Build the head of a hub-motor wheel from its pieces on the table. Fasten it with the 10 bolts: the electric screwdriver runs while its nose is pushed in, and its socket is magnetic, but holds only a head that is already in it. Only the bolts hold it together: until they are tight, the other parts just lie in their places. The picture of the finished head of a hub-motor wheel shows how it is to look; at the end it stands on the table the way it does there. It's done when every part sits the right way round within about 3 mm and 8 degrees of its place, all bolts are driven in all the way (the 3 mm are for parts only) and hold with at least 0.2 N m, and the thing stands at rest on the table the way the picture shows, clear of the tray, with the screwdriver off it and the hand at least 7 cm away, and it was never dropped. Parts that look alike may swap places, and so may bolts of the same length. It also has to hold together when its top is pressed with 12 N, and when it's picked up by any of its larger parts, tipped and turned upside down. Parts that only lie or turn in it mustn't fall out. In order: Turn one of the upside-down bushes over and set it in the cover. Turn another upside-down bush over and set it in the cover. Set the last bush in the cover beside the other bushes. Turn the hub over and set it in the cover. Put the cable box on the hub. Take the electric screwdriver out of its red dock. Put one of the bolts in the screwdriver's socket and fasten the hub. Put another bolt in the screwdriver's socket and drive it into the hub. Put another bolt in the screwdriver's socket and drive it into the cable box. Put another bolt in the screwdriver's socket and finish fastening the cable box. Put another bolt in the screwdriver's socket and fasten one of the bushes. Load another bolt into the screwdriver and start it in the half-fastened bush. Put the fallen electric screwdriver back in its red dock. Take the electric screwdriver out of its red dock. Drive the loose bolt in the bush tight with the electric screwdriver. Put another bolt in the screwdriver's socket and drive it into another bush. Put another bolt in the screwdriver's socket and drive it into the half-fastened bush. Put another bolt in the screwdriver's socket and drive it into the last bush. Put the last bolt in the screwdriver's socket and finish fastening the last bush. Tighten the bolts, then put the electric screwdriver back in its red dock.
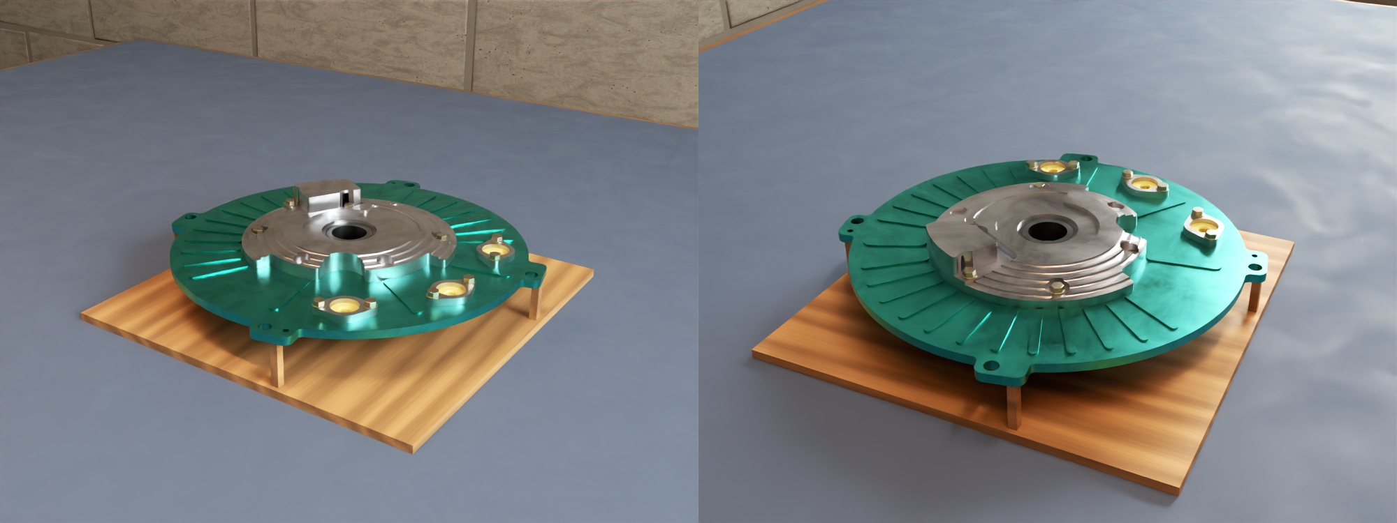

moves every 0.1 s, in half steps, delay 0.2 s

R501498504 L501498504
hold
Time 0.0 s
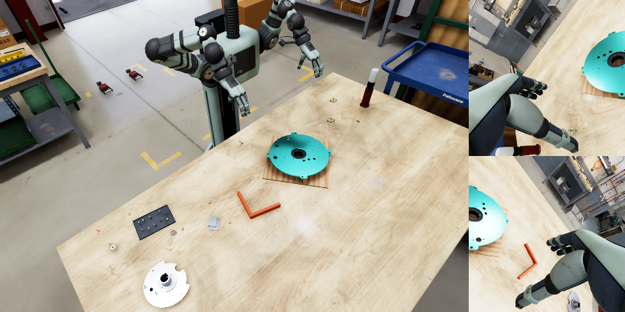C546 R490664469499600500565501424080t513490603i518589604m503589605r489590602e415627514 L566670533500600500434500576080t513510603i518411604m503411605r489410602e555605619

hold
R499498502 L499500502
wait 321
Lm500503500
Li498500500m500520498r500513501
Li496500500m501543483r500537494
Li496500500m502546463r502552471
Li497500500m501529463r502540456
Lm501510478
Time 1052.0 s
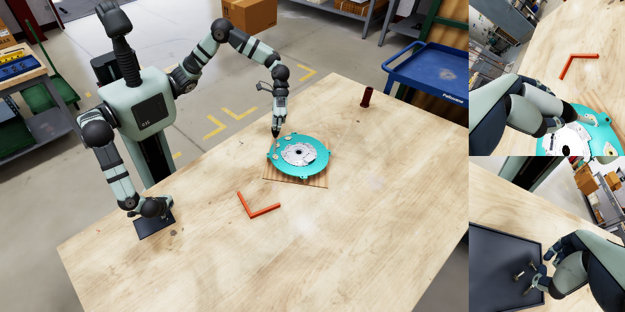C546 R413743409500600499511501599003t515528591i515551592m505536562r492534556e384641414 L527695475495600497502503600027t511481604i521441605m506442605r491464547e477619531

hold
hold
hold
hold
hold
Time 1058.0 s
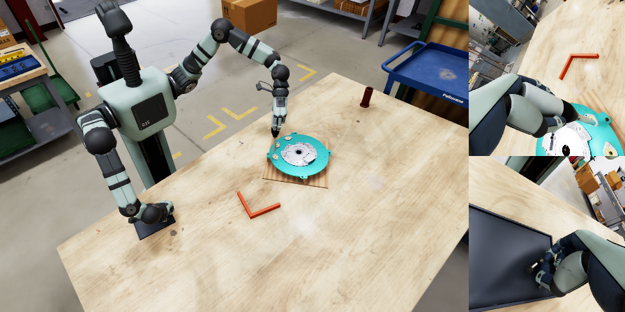C546 R412749407500600499511501599000t513534589i516546591m505537558r492535551e384646411 L527695475495600497502503600027t513481604i520441605m505442605r491464547e477619531

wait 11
R497498501 L496494501
R497492501 L494488500
R499482502 L490482499
R501470503504504499500 L489476496
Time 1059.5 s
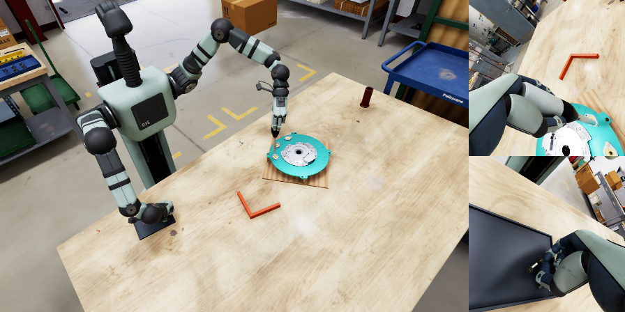C546 R412749407499600500511501599000t513534589i516546591m505537558r492534551e384646411 L527695475495600497502503600027t513481604i520441605m505442605r491464547e477618531

R504460501509508497500t500503499 L482470490
R505452497514514496500 L476464484498502499500
R508452496518518497500 L471464480498504499500
R511460497520520496500 L468468477
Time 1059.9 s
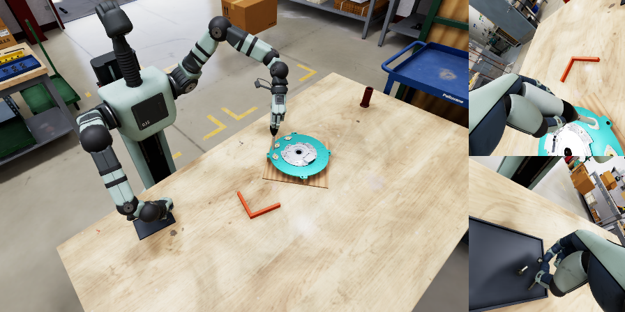C546 R414742407501600504515496599000t513534590i516546591m505537558r492534551e379643410 L524690474496600496502504600027t513481604i520441605m505442605r491464547e473616531

R515468499522522497500 L466472474497504501500
R515474499524524497500 L466470474
R515476499525524500500 L464470474497504501500
R515478501525522500500 L462474475
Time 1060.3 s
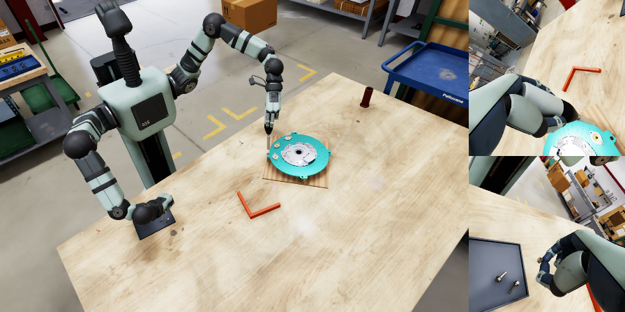C546 R416734407504598517528482594000t513534590i516546591m505537558r492534551e370645405 L518684469495600495504505600027t513481604i520441605m505442605r491464547e470613531

R517482499525522500500 L462476475498504499500
R517484499525524502500 L462476475497504501500
R515484499526522504500 L464478476497504501500
R516484497526522504500 L464478476
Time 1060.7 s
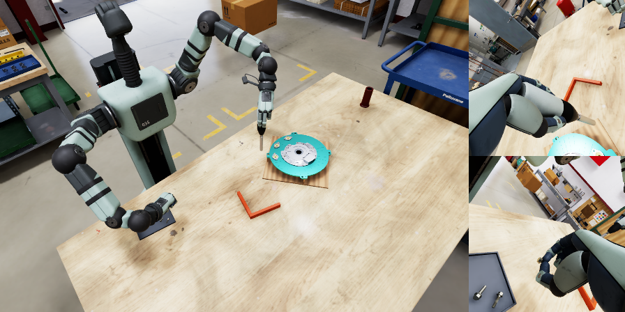C546 R421729407509593535544465583000t513534590i516546591m505537558r492534551e361654399 L511679463495600494507506600027t513481604i520441605m505442605r491464547e465611530

R518484497526522504500 L464480474497502501500
R519486500526522504500 L463482473496504501500
R519488500528520505500 L462482475
R518488502527520507500 L464482474498504499500
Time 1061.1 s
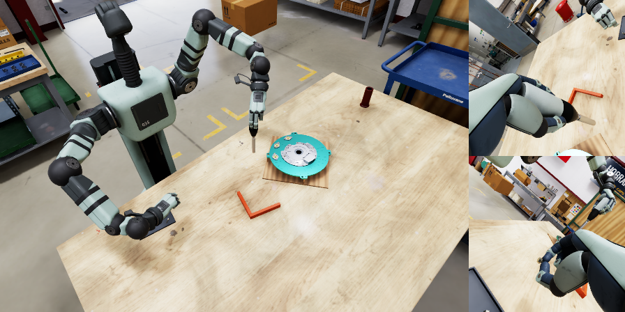C546 R425726407513585551558452566000t513534590i516546591m505537558r492534551e355663396 L503675457494600493509508599027t513481604i520441605m505442605r491464547e461609528

R516488501527520509500 L464482474497504501500
R518490502529518509500 L466484476497504501500
R518490502529516509500 L466484476
R518490502528516511500 L464484474497502501500m499513494
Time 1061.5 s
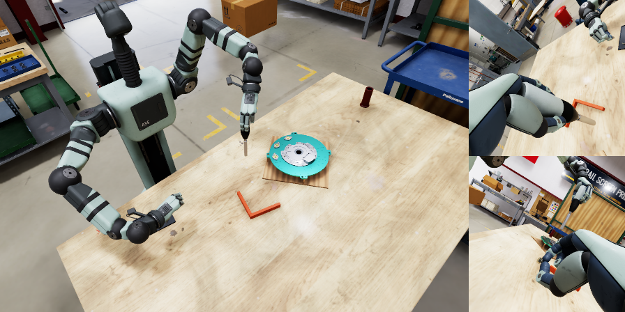C546 R430722407518572567571444542000t513534590i516546591m505537558r492534551e351674395 L494671450493599491513510599027t513481604i520441605m505442605r491464547e457607526

R519490500528516511500 L463482473496504501500
R519492500528516511500 L462480475
R518492502528514511500 L464482476498504499500
R520490502529512514500 L464482476497504501500
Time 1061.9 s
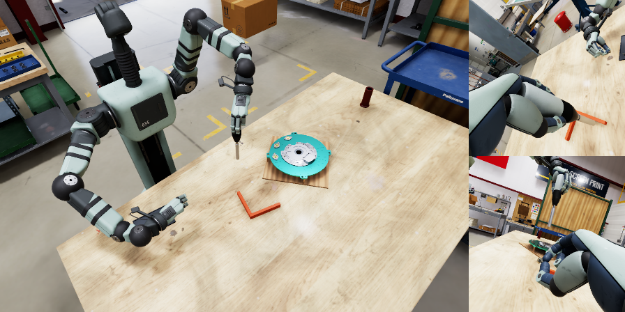C546 R434720407520559578579443523000t513534590i516546591m505537558r492534551e350680395 L487669444492599489515512598027t513481604i520441605m505442605r491464547e454606524

R520492502531512514500 L463482473496504501500
R520492504529512514500 L463484473
R518492504529510516500 L461484472497504501500
R516490503529508516500 L460484474497504501500
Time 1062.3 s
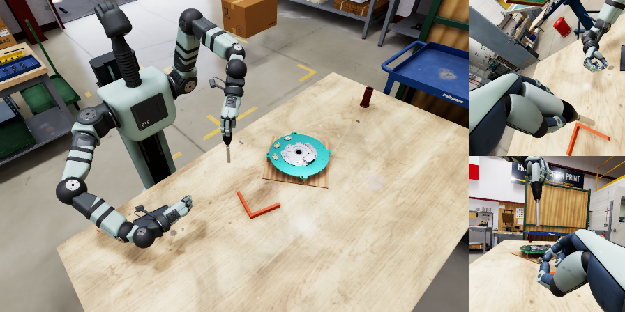C546 R439718407523543587586449502000t513534590i516546591m505537558r492534551e350686396 L479665438492599488517514598027t513481604i520441605m504442605r491464547e451605522

R518492504529508516500i501495497 L460486474497504501500
R519494506529506516500t500504498 L461486472496504499500
R520494509529504516500i501494496m500500499r500501499 L463486471496504499500
R520494509529504516500t500505498i501493496 L465484472
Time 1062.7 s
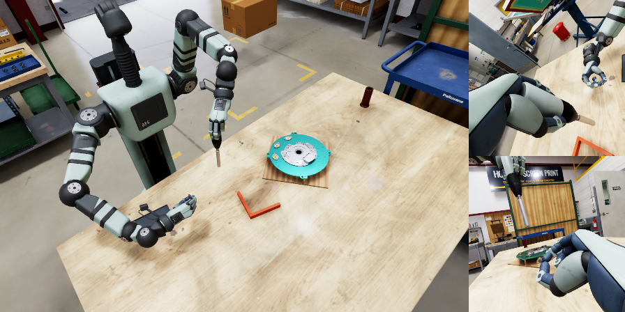C546 R443716407525523594591463485000t513534590i516545591m505537558r492534551e350691397 L470662430491599486520516597027t513481604i520441605m504442605r491464547e447605519

R520492509529504516500t500506497i501493495m500500498 L464484476497502501500
R520494509529504516500i502492495r500500499 L463484477497504501500
R522494511529502516500t501507496i502491494r500500498 L466486481497504501500
R521494513529500516500m500500499 L473490485
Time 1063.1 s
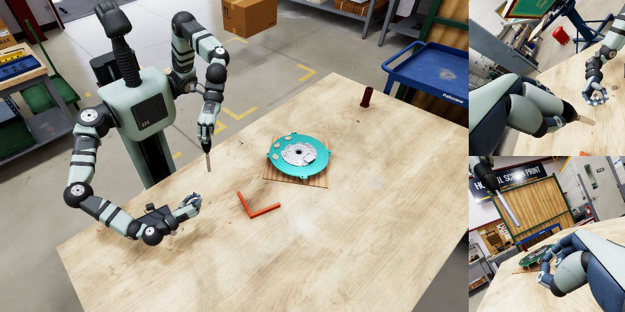C546 R448714409526507596594476477000t512534590i516545591m505537557r492535550e351694398 L463660424491598485522517596027t513481604i520441605m504442605r491464547e445605516

R518494514525498514500t501508496m500500499 L482494490498502499500m501513495
R516494516520498511500i501491494m500500498r500501499 L488496492
R514496515514500509500t502509496i502490493
R509498511509500505500t502509496m500501499r500501499
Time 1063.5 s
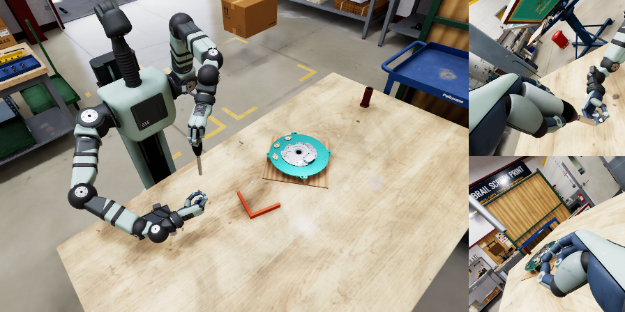C546 R452713410526490596596493473000t511534590i516545591m505537555r492535549e353697399 L457658420490598484524518595027t513481604i520441605m505442605r491464547e443606514

R504496508503500503500t503505498i500494496 L499498504m499513495
Rt504502499i500497498m500500501r500499501
R499498502500500500500m500499503r500499502
Rr500499503
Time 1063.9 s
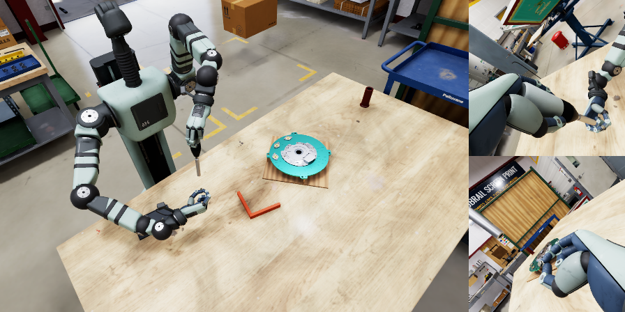C546 R454712412526483595596500473000t509535589i516544591m505538554r492536548e354698399 L456659419490598484525518595027t513481604i520441605m506442605r491464547e443606514

Rt504503499m500500503
Rm500500502
hold
Rt503504498
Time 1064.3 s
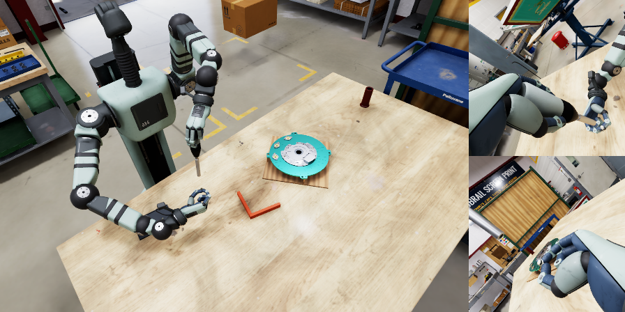C546 R454712412526483595596500473000t511534590i516544591m505537557r492535551e354698399 L456659419490598484525518595027t513481604i520441605m505442605r491464547e443606514

Rt502505498i501495497
Rt502506498i501494496m500500499
Rr500500499
Rt502507497i502493495
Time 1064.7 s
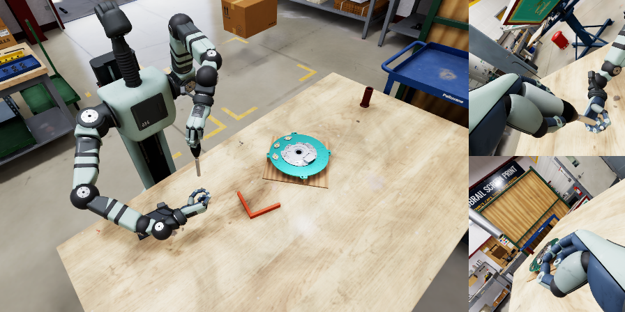C546 R454712412526483595596500473000t511534590i516545591m505537558r492535551e354698399 L456659419490598484525518595027t513481604i520441605m505442605r491464547e443606514

Rm500500499
Rr500500499
Rt502503498i497498499
Rt504502499r500500501
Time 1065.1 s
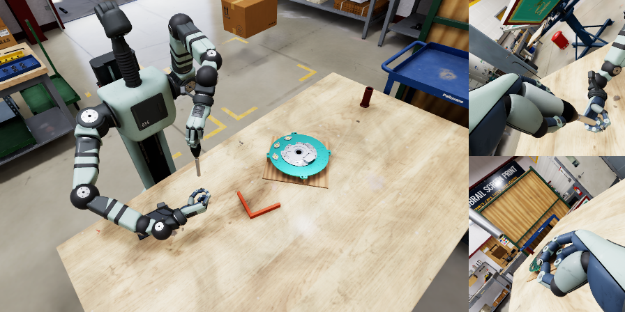C546 R454712412526483595596500473000t511536589i520543590m506537556r492535550e354698399 L456659419490598484525518595027t513481604i520441605m505442605r491464547e443606514

Rt505503499m500500501
hold
Rt503504498i500496497
Rt502505498i501494497
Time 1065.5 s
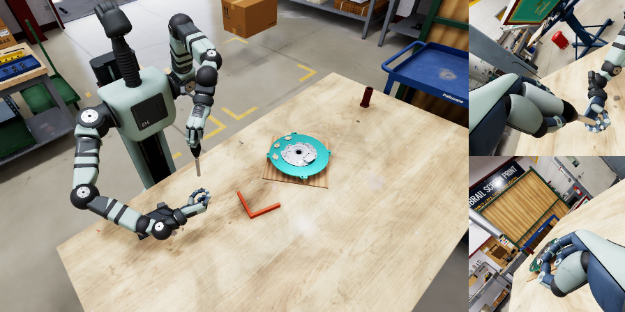C546 R454712412526483595596500473000t512534590i516545592m506537556r492535550e354698399 L456659419490598484525518595027t513481604i520441605m505442605r491464547e443606514

Rt501506497i501493496
hold
Rt501507496i502492495m500500499r500500499
hold
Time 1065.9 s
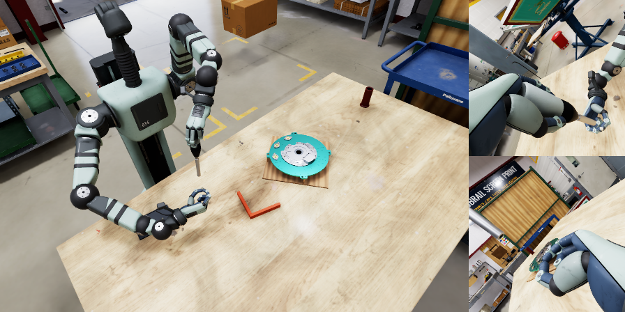C546 R454712412526483595596500473000t513534590i516545592m506537557r492535551e354698399 L456659419490598484525518595027t513481604i520441605m505442605r491464547e443606514

Rt500508495i501491494
Rt500509495i498493495m500501499r500500499
Rt501506497i497497498
Rt503503499i497499499
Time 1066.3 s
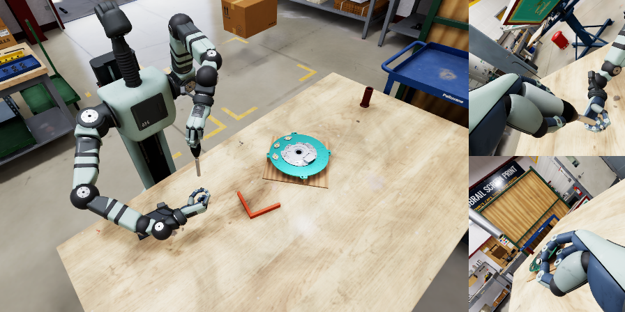C546 R454712412526483595596500473000t512535590i519543591m506537556r492535550e354698399 L456659419490598484525518595027t513481604i520441605m505442605r491464547e443606514

Rt505503499i497498499m500499501r500500501
Rm500499502r500500502
L499498504498502499500
Ri501494497 L499504504499506497500
